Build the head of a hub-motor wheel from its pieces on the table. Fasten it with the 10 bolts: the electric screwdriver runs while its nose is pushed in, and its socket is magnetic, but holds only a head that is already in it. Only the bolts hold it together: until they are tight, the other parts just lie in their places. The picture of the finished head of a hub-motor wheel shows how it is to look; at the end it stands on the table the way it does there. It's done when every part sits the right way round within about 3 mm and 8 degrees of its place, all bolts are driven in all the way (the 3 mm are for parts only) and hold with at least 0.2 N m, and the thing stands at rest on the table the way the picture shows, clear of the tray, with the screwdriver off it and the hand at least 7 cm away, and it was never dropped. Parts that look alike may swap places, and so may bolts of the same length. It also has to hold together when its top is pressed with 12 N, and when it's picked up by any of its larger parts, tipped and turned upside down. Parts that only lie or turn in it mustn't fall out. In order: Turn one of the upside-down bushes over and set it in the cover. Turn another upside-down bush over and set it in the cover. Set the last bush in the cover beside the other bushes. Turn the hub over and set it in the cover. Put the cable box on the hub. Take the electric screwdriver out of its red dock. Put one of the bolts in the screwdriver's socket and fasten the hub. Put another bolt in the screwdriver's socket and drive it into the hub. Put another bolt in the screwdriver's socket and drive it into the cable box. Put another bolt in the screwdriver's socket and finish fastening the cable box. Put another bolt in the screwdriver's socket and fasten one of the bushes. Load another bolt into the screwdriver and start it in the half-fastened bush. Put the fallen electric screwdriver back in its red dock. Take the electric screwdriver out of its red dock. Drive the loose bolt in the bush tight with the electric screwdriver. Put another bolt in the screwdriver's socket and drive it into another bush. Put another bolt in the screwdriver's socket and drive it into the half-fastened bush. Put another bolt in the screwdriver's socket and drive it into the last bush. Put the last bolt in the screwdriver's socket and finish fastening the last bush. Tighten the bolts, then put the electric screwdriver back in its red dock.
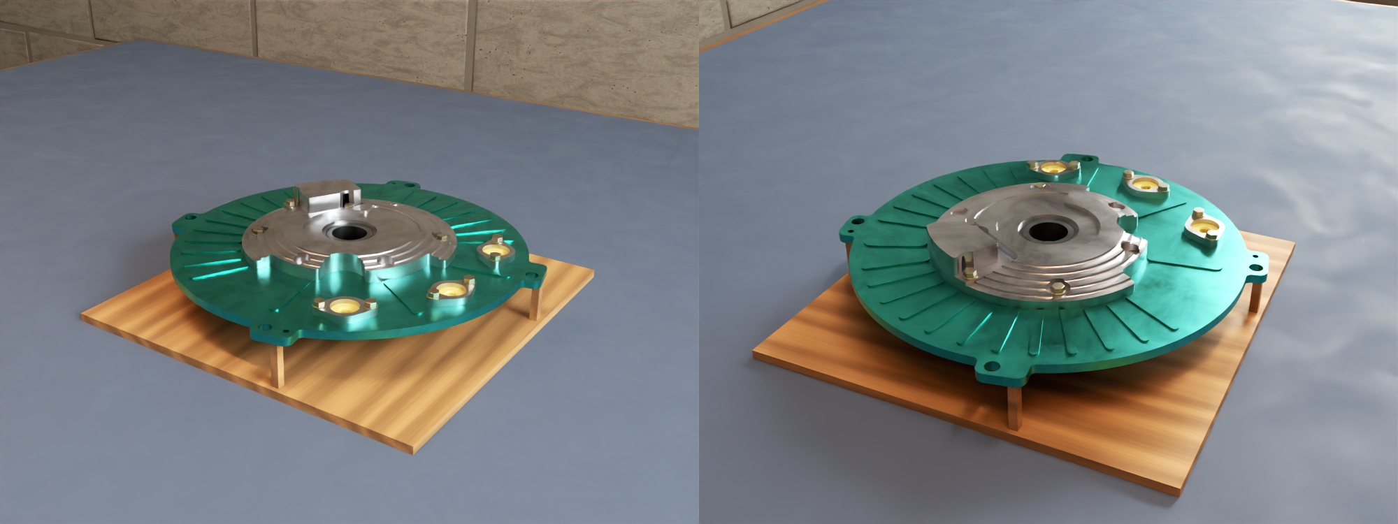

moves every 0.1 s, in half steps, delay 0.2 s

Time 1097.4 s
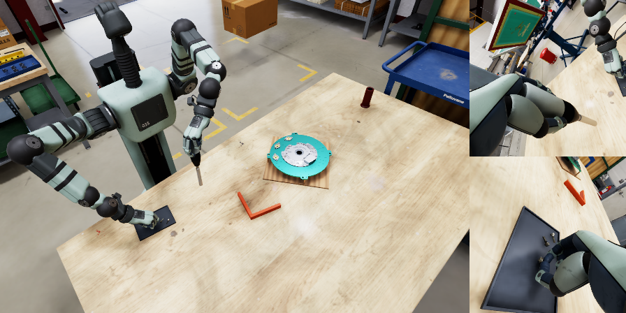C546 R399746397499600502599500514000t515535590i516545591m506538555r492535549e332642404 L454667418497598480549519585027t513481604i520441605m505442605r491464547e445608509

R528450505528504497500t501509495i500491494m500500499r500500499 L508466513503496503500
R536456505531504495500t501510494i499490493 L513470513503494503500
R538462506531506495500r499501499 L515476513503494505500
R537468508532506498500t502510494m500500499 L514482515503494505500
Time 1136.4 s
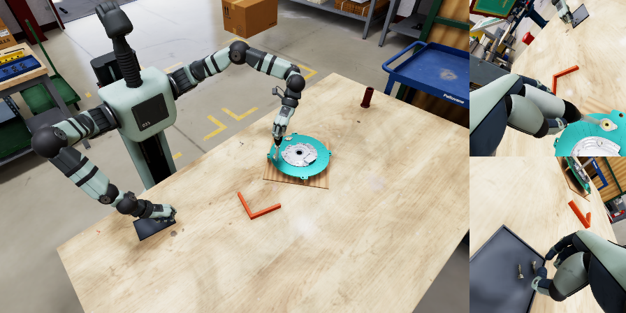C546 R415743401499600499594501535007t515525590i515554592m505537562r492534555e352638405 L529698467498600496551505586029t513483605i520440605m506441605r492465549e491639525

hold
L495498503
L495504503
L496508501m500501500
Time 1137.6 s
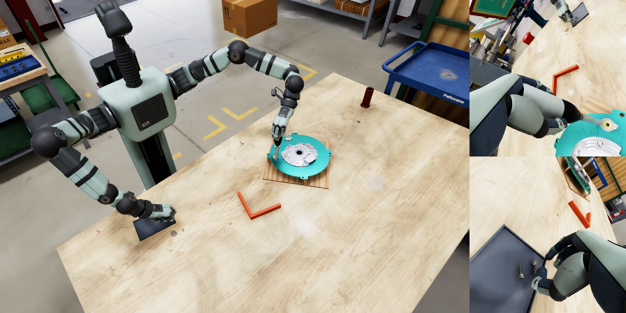C546 R415743401499600500594501535007t515525590i515554592m505537562r492534555e352638404 L528699466499600495552505586029t513483605i520440605m506441605r491465550e491638524

Lt500501500i500499500m500499500
hold
Lt500501500i500499500m500498500
Lt500501500i500499500m500498500
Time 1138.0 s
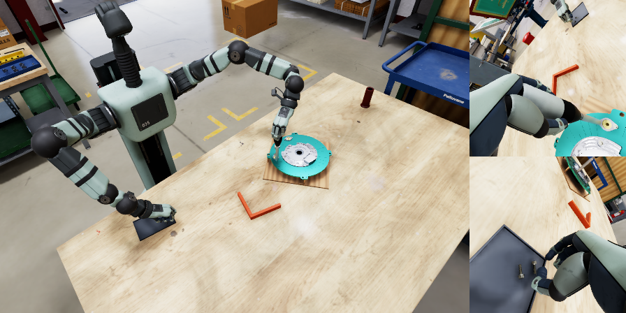C546 R415743401499600500594501535007t515525590i515554592m505537562r492534555e352638405 L528699466499600495552505586031t513484605i520439605m505441605r492465550e491639524

Lt500502500i500497500m500497500
hold
hold
hold
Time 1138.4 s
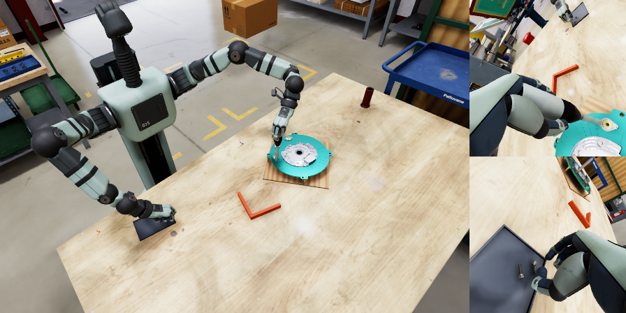C546 R415743401499600499594501535007t515525590i515554592m505537562r492534555e352638405 L528699466499600495552505586035t513485605i520437605m506438605r492465550e491639524

L497506503502500501500
L496506505507500504500
L496506507511500506500t500496500i500502500m500503500r500501506
L498506506509500505500t500493500i500504500m500506500
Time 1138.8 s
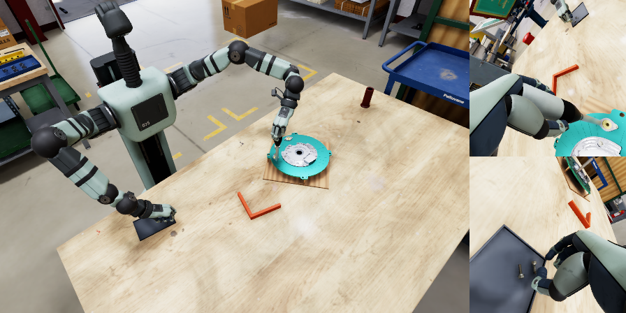C546 R415743401499600499594501535007t515525590i515554592m505537562r492534555e352638405 L528699466499600495552505585037t513486605i520436605m506437605r492465550e491639524

Li500504500r500501505
Lt500499500i500504501m500500499
Lt500492498i499502500m500505498
L498508506t501479494i499508498m499511496r500500498
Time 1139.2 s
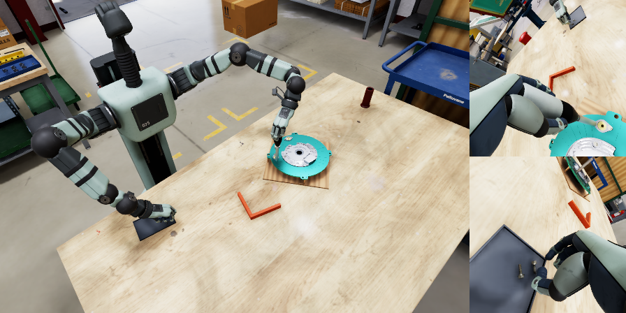C546 R415743401499600500594501535007t515525590i515554592m505537562r492534555e352638405 L528699467496600500552503585031t513483605i520439605m506440606r492466555e493641525

Lt503469488i498514496m499516494
L499508504t503469488i499515496m499517494r500500497
Lt503468488i498515496
L497508503r500500498
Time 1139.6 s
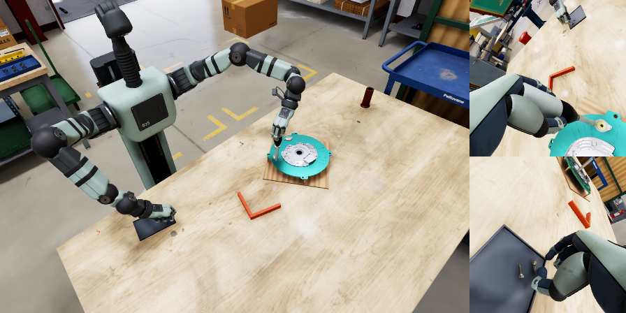C546 R414743401499600500594501535007t515525590i515554592m505537562r492534555e352638405 L528700467496600500552503586027t513480604i520440605m505441605r492466554e493641525

L497510503m500517493r500500498
Lr500500498
Lt503468487r500500498
Lr500500498
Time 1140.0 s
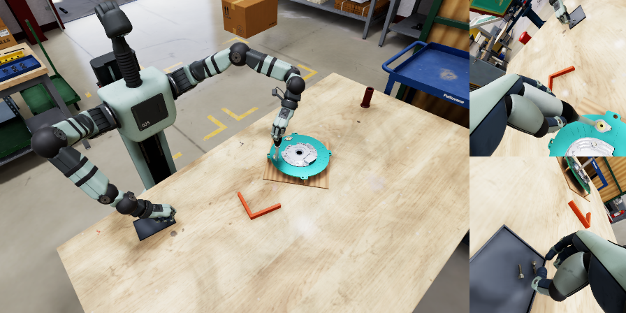C546 R415743401499600499594501535007t515525590i515554592m505537562r492534555e352638405 L528700467496600500552502586027t513480604i520440605m504441605r492466552e492641524

Lr500499498
L499508504r500499498
hold
L499510504r500499499
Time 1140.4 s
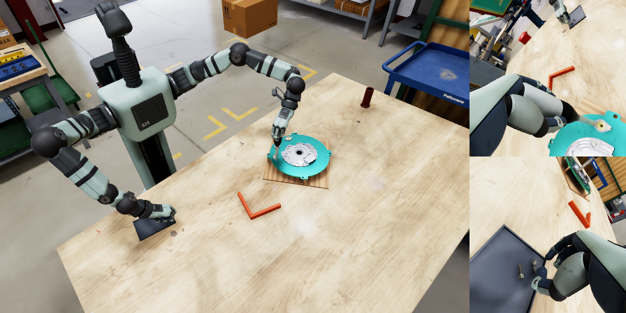C546 R415743401499600500594501535007t515525590i515554592m505537562r492534555e352638405 L528700467496600500552502586027t513480604i520440605m505441605r492466549e493641524

Lr500499499
Lt502469487
Lr500499499
hold
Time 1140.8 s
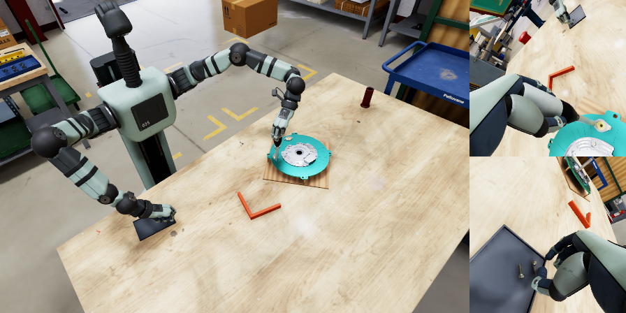C546 R414743401499600500594501535007t515525590i515554592m505537562r492534555e352638405 L528700467496600500552502586027t513480604i520440605m505441605r492464548e493641524

hold
L499510504
hold
hold
